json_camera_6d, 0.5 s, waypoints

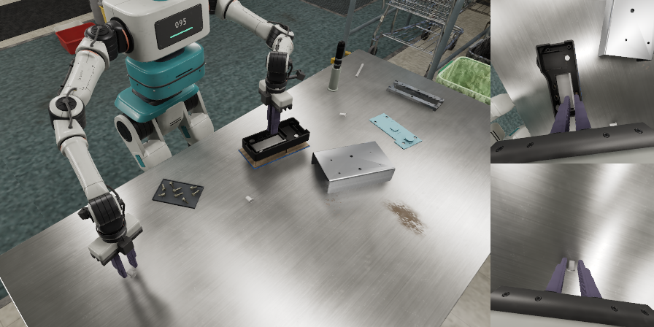R -325 288 1072, -1 71 70, 58 -57 58, 27. L 95 -120 1342, -1 71 71, 50 61 -61, 11. Base. Camera 1745, 1 -71 -70
{"right": {"position": [-0.325, 0.288, 1.072], "rotation": [-0.811, -0.418, 0.409, 0.585, -0.568, 0.580], "gripper": 0.027}, "left": {"position": [0.095, -0.120, 1.342], "rotation": [0.864, -0.349, 0.363, 0.504, 0.615, -0.607], "gripper": 0.011}, "base": [0.000, 0.000, 0.000]}

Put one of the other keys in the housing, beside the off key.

{"right": {"position": [-0.325, 0.296, 1.079], "rotation": [-0.811, -0.416, 0.412, 0.585, -0.564, 0.582], "gripper": 0.006}, "left": {"position": [0.095, -0.120, 1.342], "rotation": [0.864, -0.350, 0.363, 0.504, 0.615, -0.606], "gripper": 0.011}, "base": [0.000, 0.000, 0.000]}
